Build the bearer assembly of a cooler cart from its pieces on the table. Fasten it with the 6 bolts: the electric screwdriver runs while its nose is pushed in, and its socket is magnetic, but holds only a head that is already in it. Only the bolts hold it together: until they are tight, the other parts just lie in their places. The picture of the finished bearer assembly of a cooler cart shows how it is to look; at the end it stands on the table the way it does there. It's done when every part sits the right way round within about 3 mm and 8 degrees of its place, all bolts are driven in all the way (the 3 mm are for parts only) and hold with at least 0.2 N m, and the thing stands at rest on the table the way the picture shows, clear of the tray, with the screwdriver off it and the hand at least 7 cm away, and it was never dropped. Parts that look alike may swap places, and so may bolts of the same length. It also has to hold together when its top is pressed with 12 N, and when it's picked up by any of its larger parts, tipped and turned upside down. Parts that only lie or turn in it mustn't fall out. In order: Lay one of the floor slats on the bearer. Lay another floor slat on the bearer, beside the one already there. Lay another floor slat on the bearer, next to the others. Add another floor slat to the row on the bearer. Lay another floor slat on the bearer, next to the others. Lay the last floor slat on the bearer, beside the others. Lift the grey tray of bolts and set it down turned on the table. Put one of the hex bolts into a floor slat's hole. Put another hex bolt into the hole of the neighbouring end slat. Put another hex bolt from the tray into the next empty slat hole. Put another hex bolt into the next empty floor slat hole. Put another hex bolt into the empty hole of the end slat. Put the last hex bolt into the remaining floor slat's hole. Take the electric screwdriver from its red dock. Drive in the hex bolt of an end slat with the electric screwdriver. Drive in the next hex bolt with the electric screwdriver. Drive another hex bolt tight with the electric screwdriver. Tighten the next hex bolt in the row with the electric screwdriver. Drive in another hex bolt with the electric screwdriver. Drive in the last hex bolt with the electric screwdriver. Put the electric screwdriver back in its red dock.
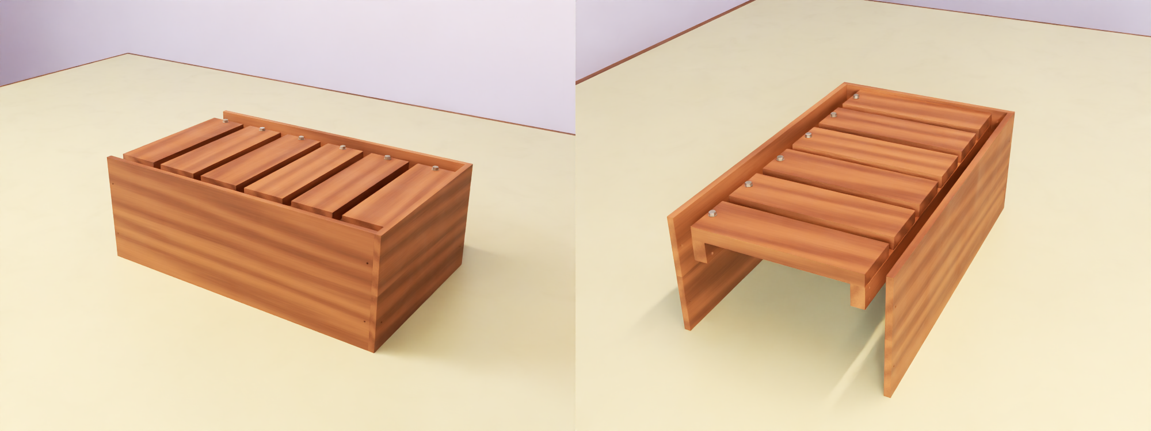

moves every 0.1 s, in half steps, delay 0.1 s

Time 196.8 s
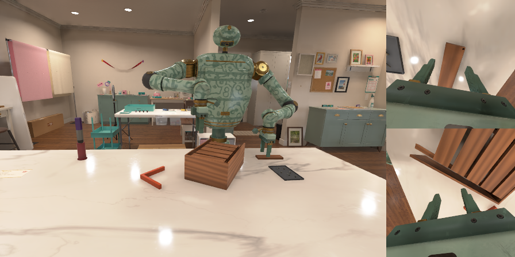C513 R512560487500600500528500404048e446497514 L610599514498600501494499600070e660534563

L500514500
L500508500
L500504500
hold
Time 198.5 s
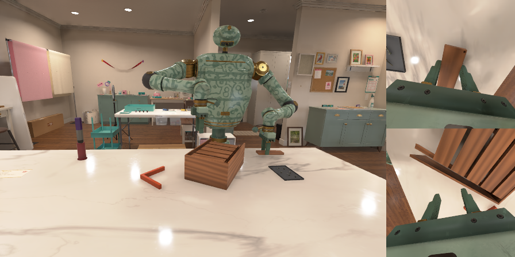C513 R512560487500600500528500404048e446497514 L610593514498600501494499600043e662532563

L500478500
L500488500
hold
hold
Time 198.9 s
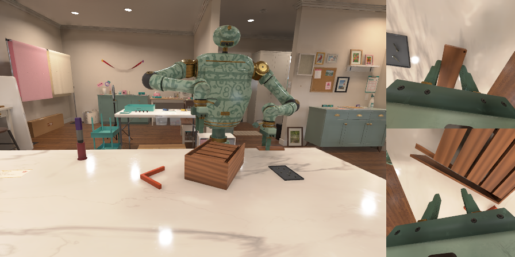C513 R512560487500600500528500404048e446497514 L610589514498600501494499600043e663531562

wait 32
R504498501500498496500 L499494502
R508494501500496489518 L496488500499502502500
R516490502501490481500 L488476498497506507500
R526486504500484472500 L481466495495512518500
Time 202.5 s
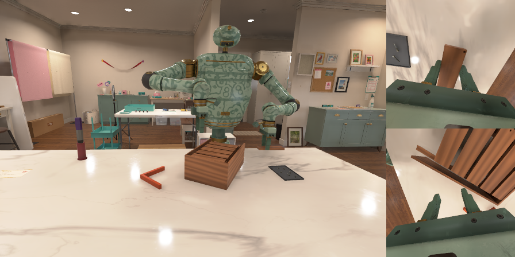C513 R513559487505600500530498405066e444498516 L609587514497600501495499600043e664531561

R536482506499480463500 L468454490495518528500
R547476505499476452500 L454442486491526539500
R552470505495472447500 L444434485486532548500
R552468505492472443500 L437430484484534554500
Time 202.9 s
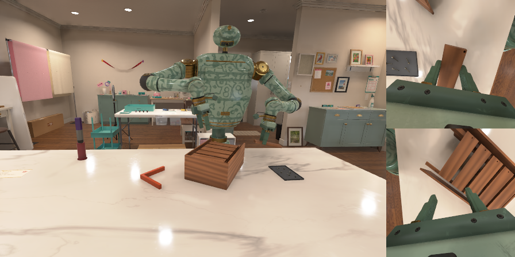C513 R522555488533594503543487411066e439501521 L602577511474597498510505599043e667528563

R551466507490474443500 L431426484479534559500e498510521
R551466507489476444500 L432426482476532557500
R550464504486478443500 L432424482469530557500
R550462504483480440500 L432422482467528558500
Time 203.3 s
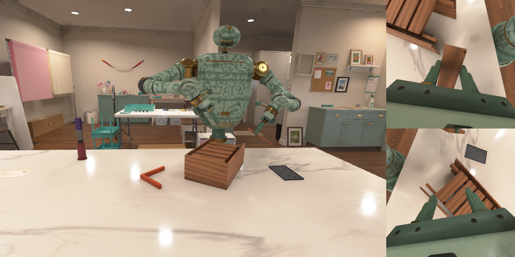C513 R533548490567574506549462422066e436507528 L588562507437577495527529592043e666531566

R548462508482482442500 L434422483465524557500
R547464507479484443500 L436422482463520557500
R547462507479486443500 L439422481461518556500e439550513
R545460507477490442500 L441422481459514557500
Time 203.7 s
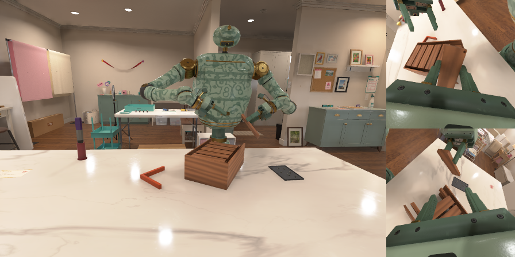C513 R543540491591541509536433435066e439518534 L574545503410543492523562575043e657539569

R537464504480494447500 L448430484463510550500
R533470504483496455500 L458440488469506542500
R525476503488496465500 L469454492477502532500
R516484504490498477500 L479468494482502523500
